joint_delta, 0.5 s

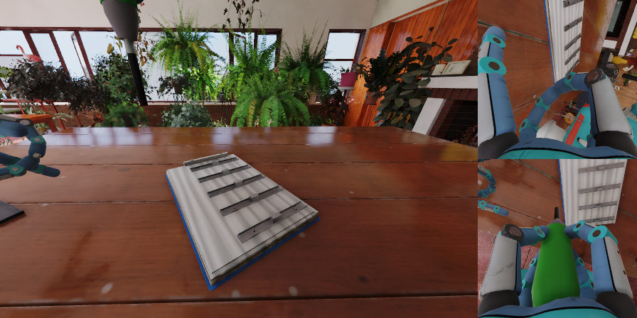R joints 115 31 -69 81 -68 100 33, 426 -11 323, 1 0 -100, -71 -71 -1, 26, tips 0 -20 122, 20 0 122, 0 19 122, -21 0 122. L joints 66 66 -70 99 -39 44 -28, 472 142 127, -1 -85 -52, 71 -37 60, 0, tips 0 5 111, 76 0 122, 0 -6 111, -85 0 118. Torso joints 361. Base. Head -24 25. Camera 162 -37 224, 83 -36 -42, -40 -92 0

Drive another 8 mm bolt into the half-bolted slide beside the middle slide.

R501500501500500501500485t501531479i460498467m503460468r539498468 L388433575529647429523501t500494496i500500500m500511492r500500500 B500500500 E499500
